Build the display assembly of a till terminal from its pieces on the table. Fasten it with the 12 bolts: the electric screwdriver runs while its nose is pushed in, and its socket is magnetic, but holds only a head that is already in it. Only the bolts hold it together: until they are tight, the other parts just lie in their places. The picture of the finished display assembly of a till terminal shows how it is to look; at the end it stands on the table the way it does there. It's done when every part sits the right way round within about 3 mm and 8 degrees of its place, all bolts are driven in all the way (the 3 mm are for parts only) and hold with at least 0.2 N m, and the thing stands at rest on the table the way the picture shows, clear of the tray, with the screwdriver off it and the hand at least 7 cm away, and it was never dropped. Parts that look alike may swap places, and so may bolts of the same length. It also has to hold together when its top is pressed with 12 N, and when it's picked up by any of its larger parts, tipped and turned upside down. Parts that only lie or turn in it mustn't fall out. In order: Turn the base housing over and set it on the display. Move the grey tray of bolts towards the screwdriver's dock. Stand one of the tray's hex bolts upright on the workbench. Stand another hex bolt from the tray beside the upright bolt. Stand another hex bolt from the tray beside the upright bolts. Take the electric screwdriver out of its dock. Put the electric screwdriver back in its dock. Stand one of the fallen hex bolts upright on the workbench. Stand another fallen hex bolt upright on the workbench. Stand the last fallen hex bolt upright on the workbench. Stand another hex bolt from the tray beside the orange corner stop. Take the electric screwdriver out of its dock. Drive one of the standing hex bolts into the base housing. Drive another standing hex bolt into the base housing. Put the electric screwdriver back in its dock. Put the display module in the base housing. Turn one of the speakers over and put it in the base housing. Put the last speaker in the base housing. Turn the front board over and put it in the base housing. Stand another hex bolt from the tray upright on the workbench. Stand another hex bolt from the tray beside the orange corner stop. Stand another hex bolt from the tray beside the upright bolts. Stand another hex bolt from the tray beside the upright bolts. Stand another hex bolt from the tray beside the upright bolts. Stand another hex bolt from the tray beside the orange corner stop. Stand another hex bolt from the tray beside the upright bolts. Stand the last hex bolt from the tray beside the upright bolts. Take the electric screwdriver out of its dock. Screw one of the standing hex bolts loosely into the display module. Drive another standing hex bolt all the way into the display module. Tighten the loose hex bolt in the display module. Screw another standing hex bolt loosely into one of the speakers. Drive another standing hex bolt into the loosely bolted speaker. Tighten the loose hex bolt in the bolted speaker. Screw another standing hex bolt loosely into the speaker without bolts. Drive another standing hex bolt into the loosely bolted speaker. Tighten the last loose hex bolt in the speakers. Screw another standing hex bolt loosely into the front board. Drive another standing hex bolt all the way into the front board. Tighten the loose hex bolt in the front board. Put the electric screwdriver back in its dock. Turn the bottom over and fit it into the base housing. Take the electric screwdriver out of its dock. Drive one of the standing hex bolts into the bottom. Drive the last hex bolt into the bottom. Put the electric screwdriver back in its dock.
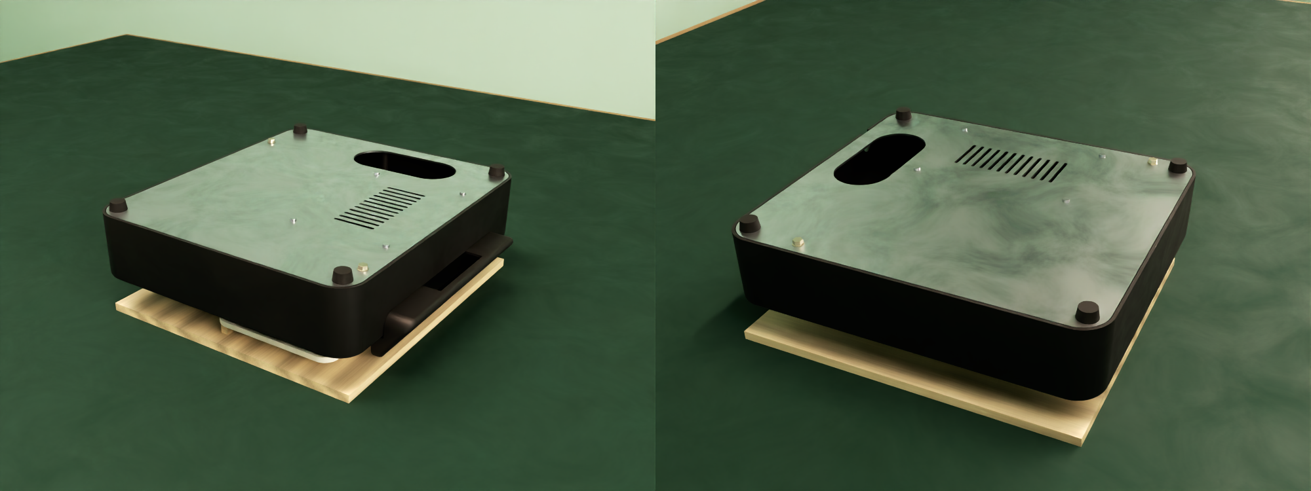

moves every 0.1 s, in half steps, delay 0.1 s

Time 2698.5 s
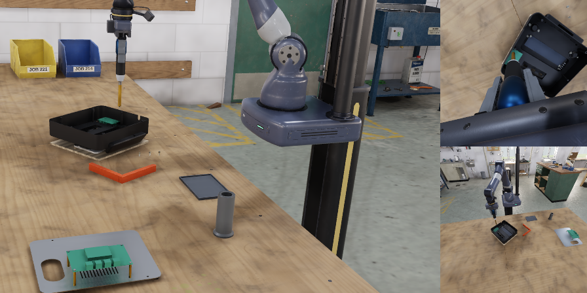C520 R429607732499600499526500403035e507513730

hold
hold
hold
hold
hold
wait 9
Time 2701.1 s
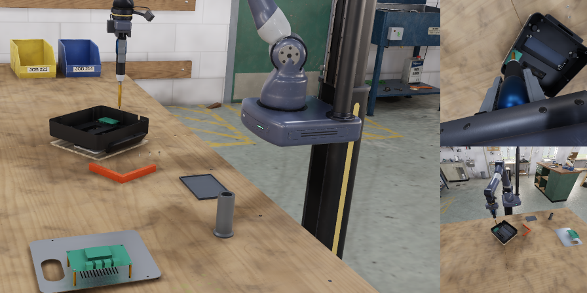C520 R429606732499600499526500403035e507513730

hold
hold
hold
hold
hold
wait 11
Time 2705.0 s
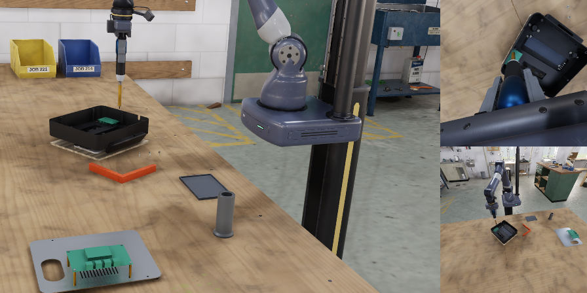C520 R429606732499600499526500403035e507513730

hold
hold
hold
hold
hold
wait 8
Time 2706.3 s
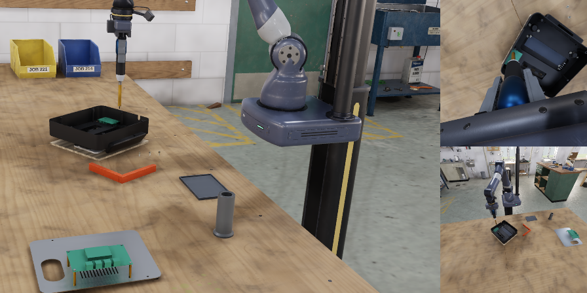C520 R429606732499600499526500403035e507513730

hold
hold
hold
hold
hold
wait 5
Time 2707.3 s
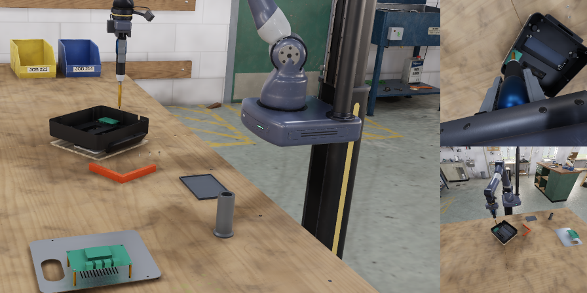C520 R429606732499600499526500403035e507513730

hold
hold
hold
hold
hold
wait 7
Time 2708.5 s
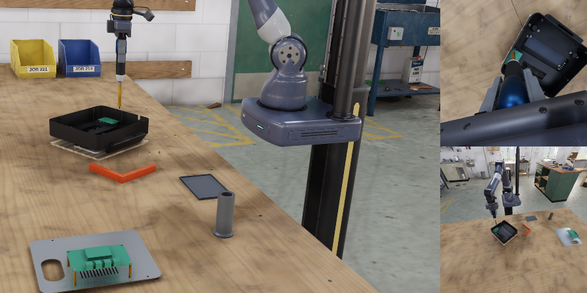C520 R429606732499600499526500403035e507513730

hold
hold
hold
hold
hold
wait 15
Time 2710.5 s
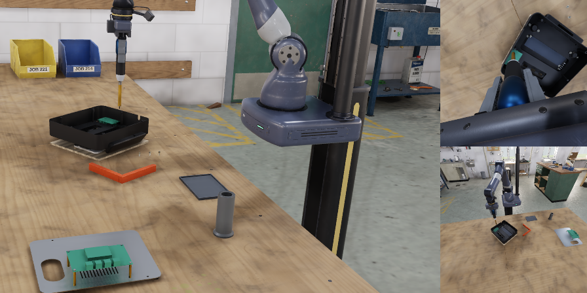C520 R429606732499600499526500403035e507513730

hold
hold
hold
hold
hold
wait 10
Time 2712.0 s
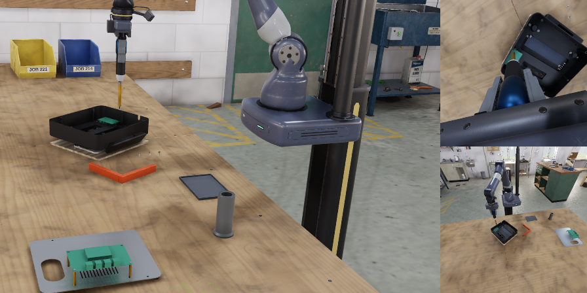C520 R429606732499600499526500403035e507513730

hold
hold
hold
hold
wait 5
R502502500
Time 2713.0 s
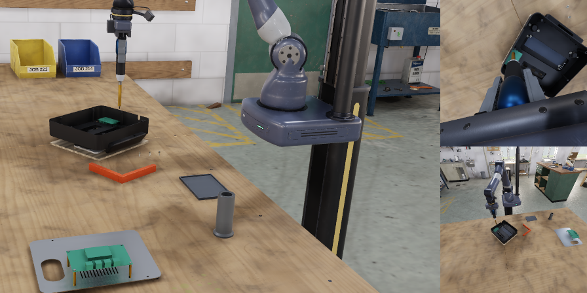C520 R429606732499600499526500403035e507513730

R502512500
R502524500
R502536500
R502538500
R504526500
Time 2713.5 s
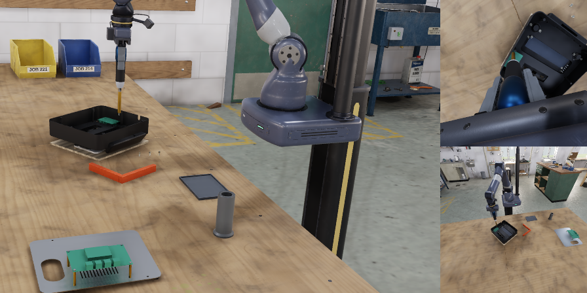C520 R429612732499600499526500403035e505515730

R504510500
R502502500
hold
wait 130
R500496502
hold
